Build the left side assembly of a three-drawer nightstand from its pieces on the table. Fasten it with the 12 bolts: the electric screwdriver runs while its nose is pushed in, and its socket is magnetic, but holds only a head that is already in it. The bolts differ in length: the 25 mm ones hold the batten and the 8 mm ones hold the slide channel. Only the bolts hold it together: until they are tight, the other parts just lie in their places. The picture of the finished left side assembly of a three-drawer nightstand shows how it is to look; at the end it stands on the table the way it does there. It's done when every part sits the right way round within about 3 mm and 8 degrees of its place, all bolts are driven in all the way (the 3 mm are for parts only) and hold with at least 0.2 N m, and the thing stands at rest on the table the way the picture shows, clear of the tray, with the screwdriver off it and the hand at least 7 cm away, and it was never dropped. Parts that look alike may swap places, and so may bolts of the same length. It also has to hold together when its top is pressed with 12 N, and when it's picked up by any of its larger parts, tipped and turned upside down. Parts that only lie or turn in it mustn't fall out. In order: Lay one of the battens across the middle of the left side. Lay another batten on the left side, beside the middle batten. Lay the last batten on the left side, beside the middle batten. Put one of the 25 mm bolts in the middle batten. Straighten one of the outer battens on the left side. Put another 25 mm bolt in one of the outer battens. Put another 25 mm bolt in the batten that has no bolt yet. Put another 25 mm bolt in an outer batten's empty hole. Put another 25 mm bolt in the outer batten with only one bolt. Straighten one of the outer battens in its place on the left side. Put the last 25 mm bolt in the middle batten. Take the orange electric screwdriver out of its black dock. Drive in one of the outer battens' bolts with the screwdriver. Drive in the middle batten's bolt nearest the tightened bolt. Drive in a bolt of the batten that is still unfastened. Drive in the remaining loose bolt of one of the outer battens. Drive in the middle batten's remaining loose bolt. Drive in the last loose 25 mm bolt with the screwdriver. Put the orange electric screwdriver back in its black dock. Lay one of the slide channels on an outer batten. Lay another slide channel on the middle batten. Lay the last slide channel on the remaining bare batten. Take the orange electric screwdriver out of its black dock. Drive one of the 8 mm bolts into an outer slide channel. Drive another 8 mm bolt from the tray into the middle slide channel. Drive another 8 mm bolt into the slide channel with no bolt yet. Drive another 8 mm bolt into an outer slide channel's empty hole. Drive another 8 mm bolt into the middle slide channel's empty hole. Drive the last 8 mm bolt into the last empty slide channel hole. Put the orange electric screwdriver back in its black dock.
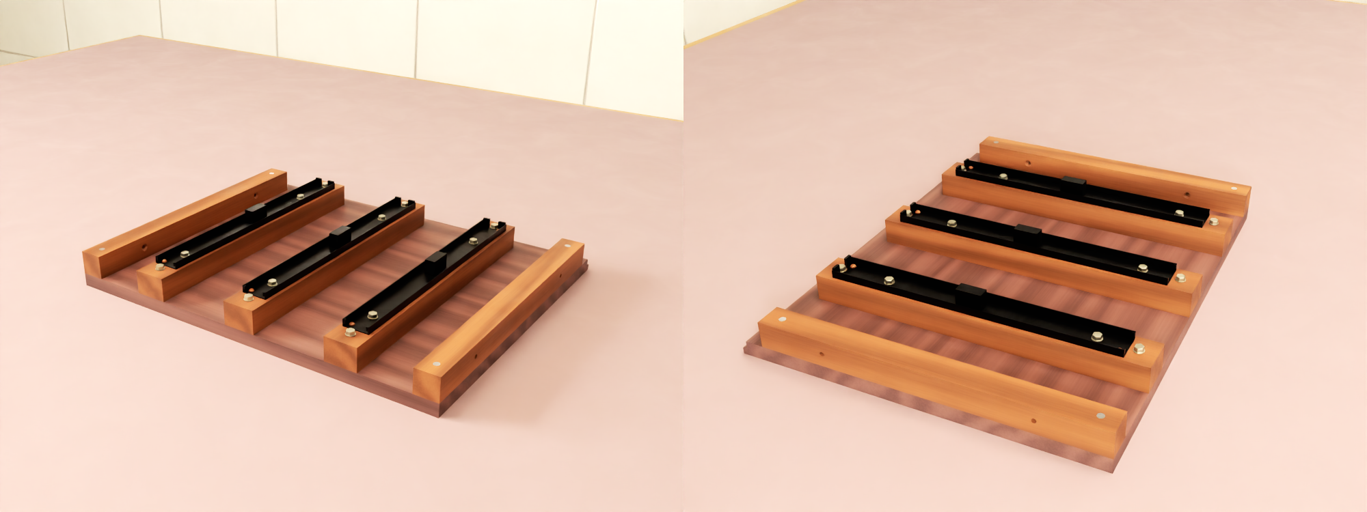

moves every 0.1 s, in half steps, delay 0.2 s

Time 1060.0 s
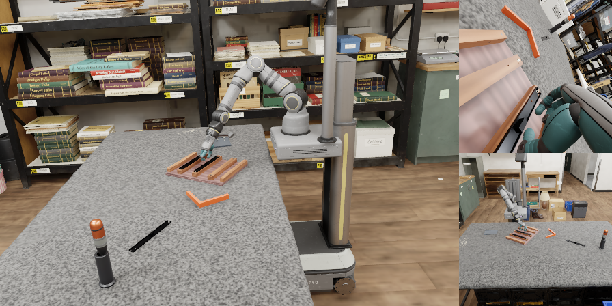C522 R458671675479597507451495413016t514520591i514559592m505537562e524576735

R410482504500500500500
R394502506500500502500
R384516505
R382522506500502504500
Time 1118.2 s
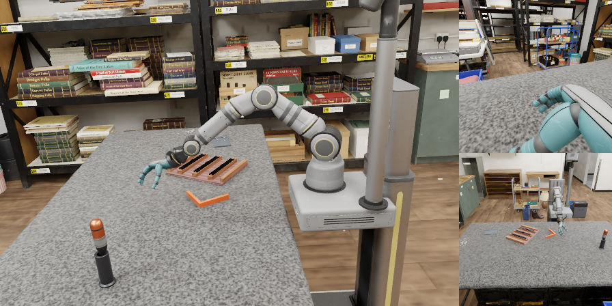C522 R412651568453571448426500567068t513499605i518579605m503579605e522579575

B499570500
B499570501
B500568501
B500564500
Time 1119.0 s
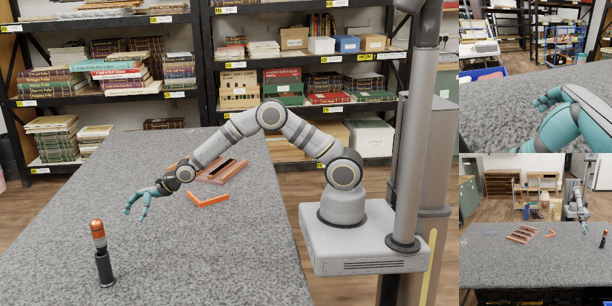C522 R413651512453571448426500567068t513499605i518579605m503579605e522579520

B500521500
hold
hold
hold
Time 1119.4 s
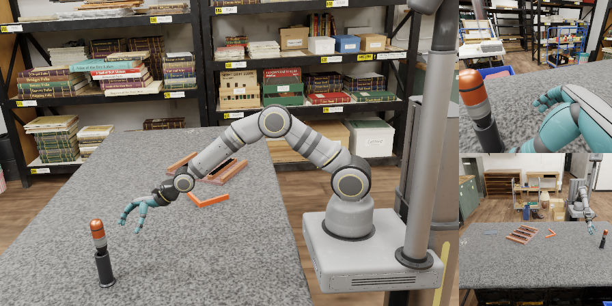C522 R413651498453571448426500567068t513499605i518579605m503579605e522579506

hold
hold
hold
hold
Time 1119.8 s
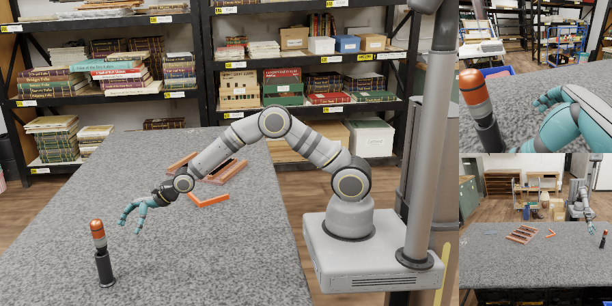C522 R413651498453571448426500567068t513499605i518579605m503579605e522579506

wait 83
R498500498
R493502493
R482506482502502496500
R470508471503502494500
R457512459503504492500
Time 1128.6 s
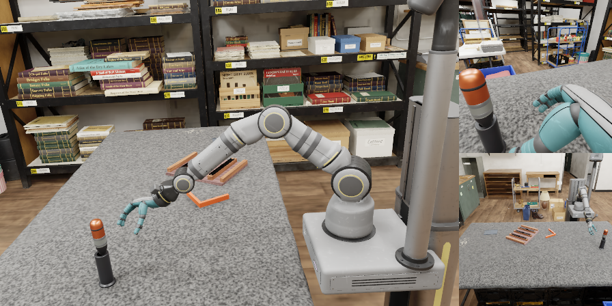C522 R412651498453571448426500567068t513499605i518579605m503579605e522579505

R448516450505504489500
R443516444505506489500
R445514442
R449512443503504494500
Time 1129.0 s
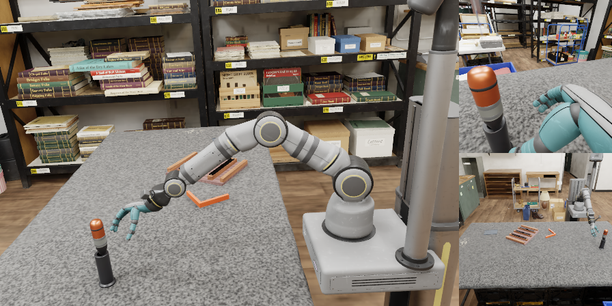C522 R407653493455574449427502568068t513499605i518579605m503579605e517584499

R454510447
R458510453
R463508458
R468508467
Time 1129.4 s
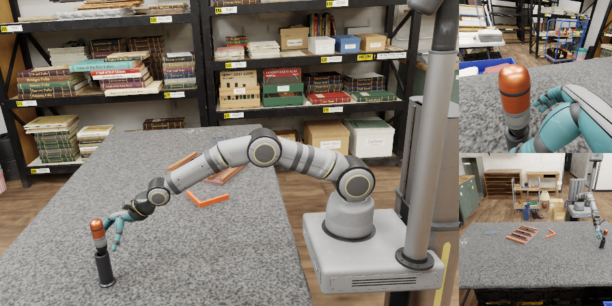C522 R398656484458577452428504570068t513499605i518579605m503579605e512593490

R475506473
R482504482
R488500487
hold
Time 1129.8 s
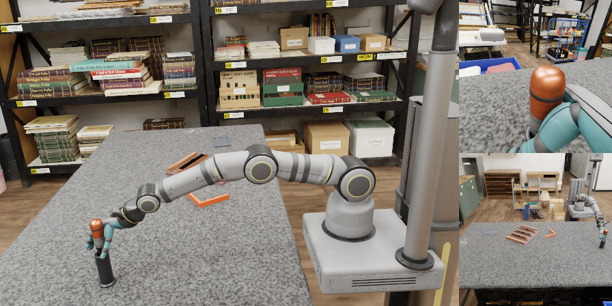C522 R393657478458577452429505570068t513499605i518579605m503579605e509603486

hold
hold
hold
hold
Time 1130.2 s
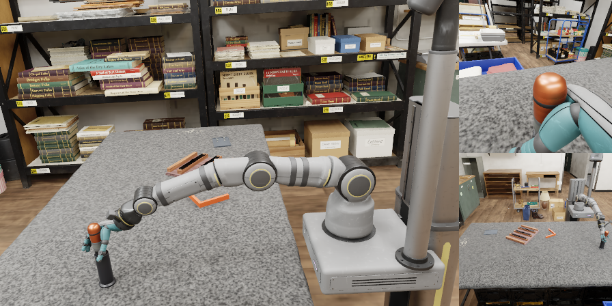C522 R392657476458577452429504570068t513499605i518579605m503579605e508607486

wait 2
Rt500502500i500497500m500496500
Rt500504500i500496500m500495500
Ri500496500m500495500
Rt500504500i500496500m500495500
Rt500504500i500495500m500495500
Rt500504500i500495500m500495500
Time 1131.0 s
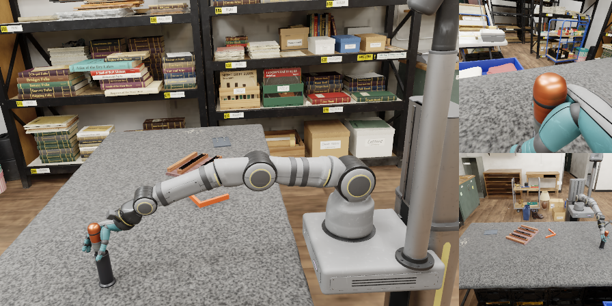C522 R392657476457577452429504570060t513503605i518575605m503574605e508607486

Rt500504500i500495500m500495500
Rt500504500i500495500m500495500
Rt500504500i500495500m500495500
Rt500504500i500495500m500495500
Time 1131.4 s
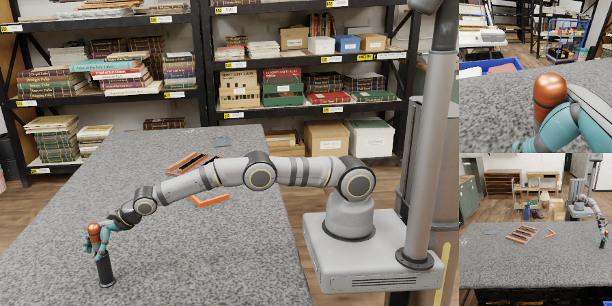C522 R392657476457577452429504570049t513507605i518569605m503568605e508607486

Rt500504500i500495500m500495500
Rt500504500i500495500m500495500
Rt500499500i500495500m500495500
Ri500495500m500495500
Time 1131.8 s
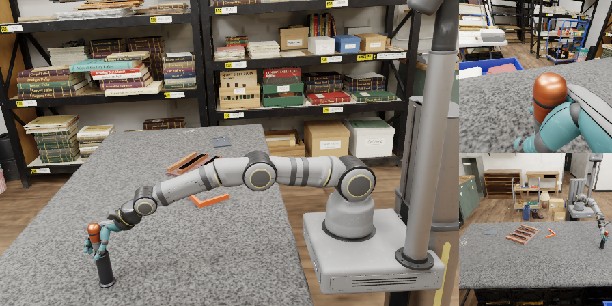C522 R392657476457577452429504570038t513512605i518563605m503562605e508607486

Ri500495500m500495500
Ri500494500m500495500
Ri500494500m500495500
Ri500494500m500495500
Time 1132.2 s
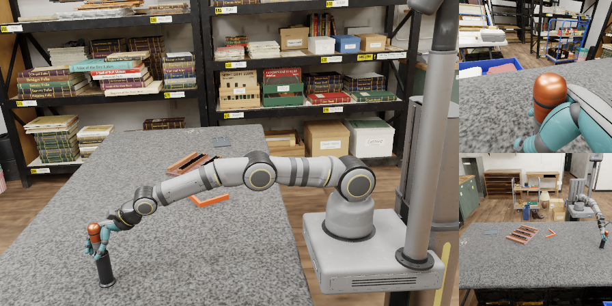C522 R392657476457577452429504570033t513510605i518557605m503556605e508607486

Ri500494500m500495500
Ri500494500m500495500
Ri500494500m500495500
Ri500494500m500495500
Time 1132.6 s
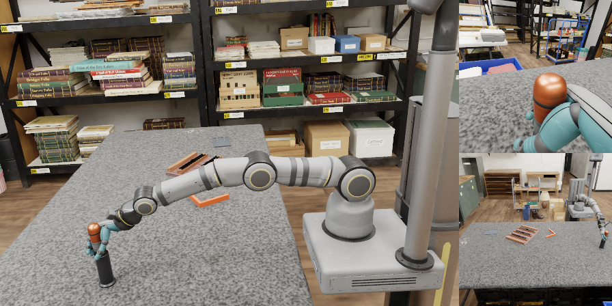C522 R392657476457577452429504570027t513510605i518549606m503550605e508607486

R500500500i500499500m500495500
Rt500511499i500493497m500499499
R502500500t501523496i498482492m500498498
Rt503532492i498475487m501495496
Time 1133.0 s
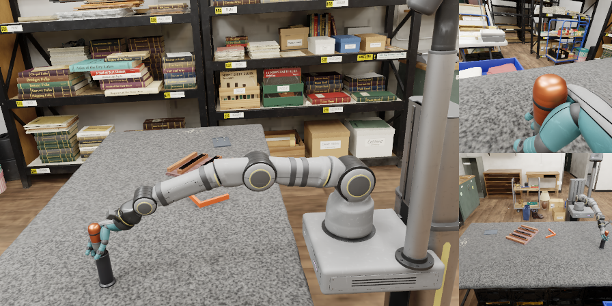C522 R391657476457577452429504570025t513509605i518550607m503544606e508607486

Ri499476486m501492495
Rt502513496i500486493m501491495
Rt501510497
hold
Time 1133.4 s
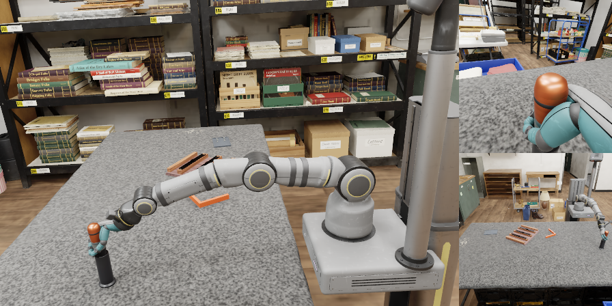C522 R391657476457576452428504570000t513530601i517537602m505541603e508607486

Ri499488493m498496497
Rt501511496m498496497
hold
Ri499488494m500495497
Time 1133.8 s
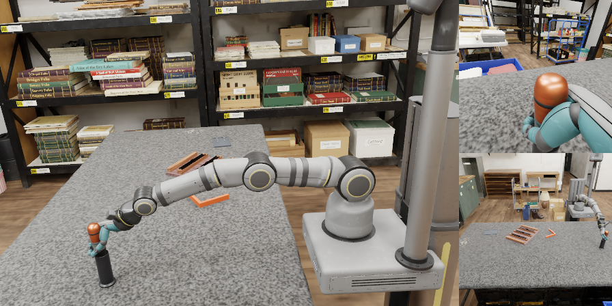C522 R391657476457576452428504570000t513529602i517538602m505540602e508607486

hold
hold
hold
hold
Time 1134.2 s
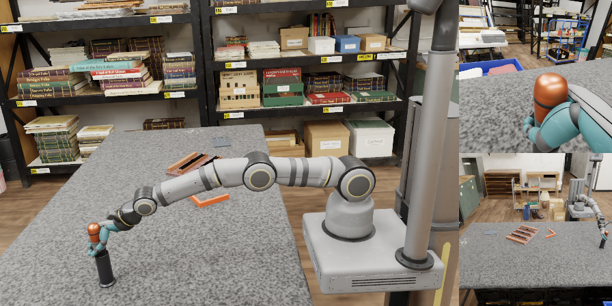C522 R391657476457576452429504570000t513530601i517538603m505539602e508607486

Rm499495496
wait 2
Rm499495497
hold
Rt502511496
Ri499488494
hold
Ri499489494
hold
Rm498495496
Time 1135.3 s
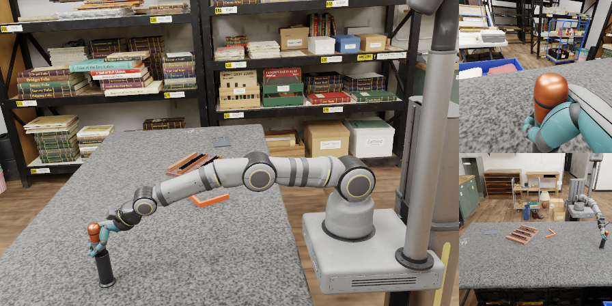C522 R391657476457576452428504570000t513530601i517538602m506539601e508607486

Ri499488493
hold
Ri499489494
hold
hold
Rm498494496
hold
hold
hold
Ri499490495
hold
hold
Ri499489494
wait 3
Rm499493495
hold
Rm499494496
Ri499490495m500496498
hold
Rm500495497
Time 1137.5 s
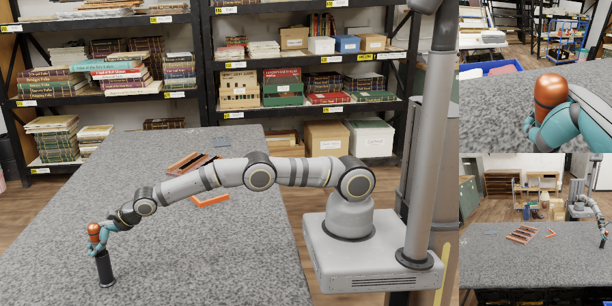C522 R391657476456576451428504570000t513530601i517538602m504539602e508607486

Rm501496497
hold
hold
Rm500494496
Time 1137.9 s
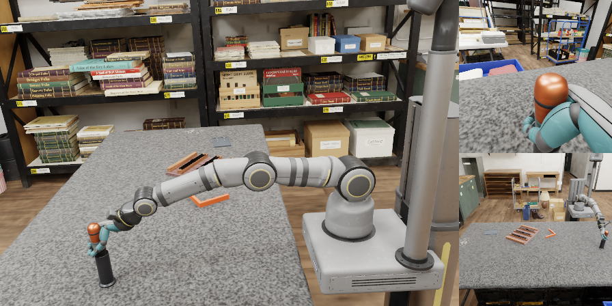C522 R391657476456576451428504570000t513530601i517538602m503540602e508607486

hold
Ri499490495
Rt502510497i499491495m501496497
Rt501505499i500495498m501498499
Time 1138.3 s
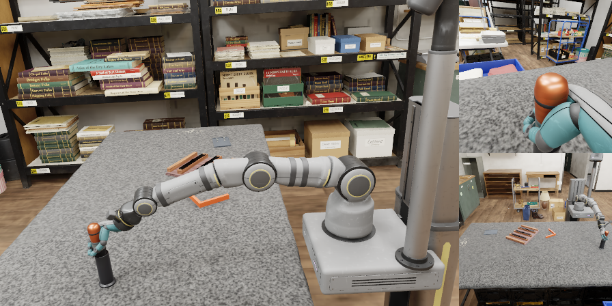C522 R391657476456576451428504570000t513530601i517538602m502540602e508607486

Rt500499500i501500500m500499500
Ri500501500m500501500
Rt500499500i500501500
Rt500499500i500502500m500502499
Rt500497500i500504500m499503499
Rt500488502i500515501m499517500
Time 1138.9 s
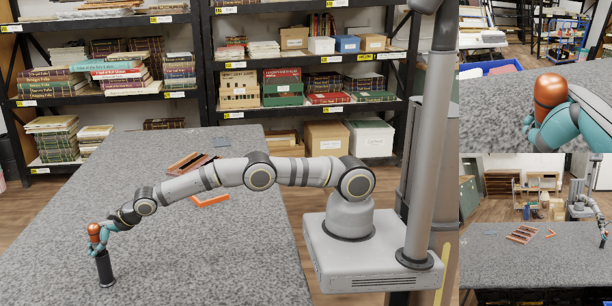C522 R391657476457576451428504570002t513527601i518541603m502543603e508607486

Rt500479502i500522501m500523501
Rt500473502i499524502m500527501
Rt501476499i500517501m502520500
Rt500491500m502508501
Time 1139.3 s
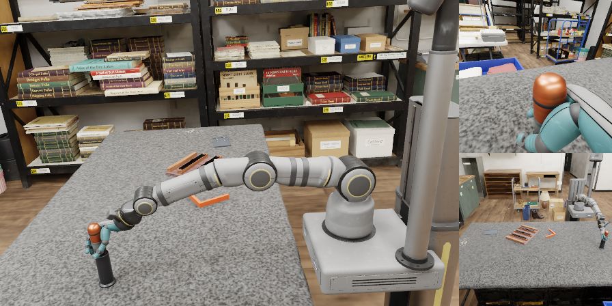C522 R392657476457577452429504570035t513512604i518558604m502561604e508607486

Rt500502500i500504500m501500501
hold
hold
Rt500502500
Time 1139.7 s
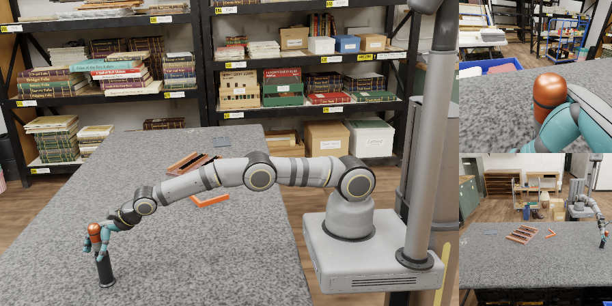C522 R392657476458577452429504570060t513499604i518571605m503573605e508607486

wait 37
R500500500
R500502500
R500504500
R500506500
R500508500
hold
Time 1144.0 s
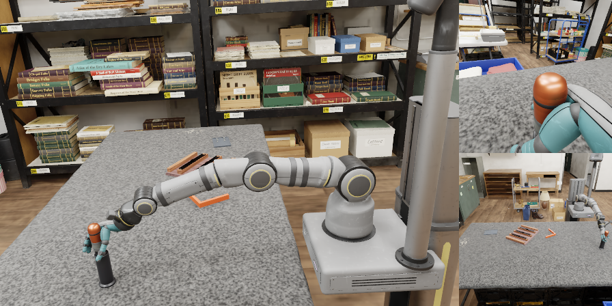C522 R391657476457577452429504570057t513502604i518571605m503572605e508607486

hold
hold
Rt500500501
hold
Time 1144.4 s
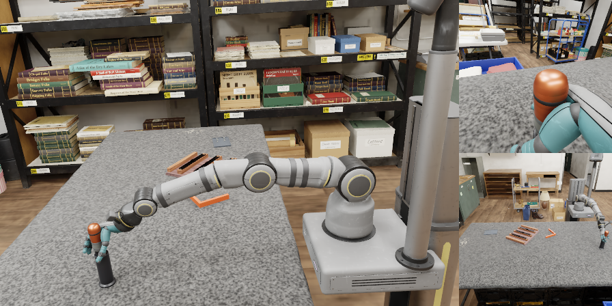C522 R391658476457577452429504570057t513502604i518571605m503572605e508608486

hold
Rt500499500i500497500m500497500
Rt500498499i500495500m500495500
Ri500495500m500495500
Ri500495500m500495500
Rt500499500i500495500m500495500
Ri500495500m500495500
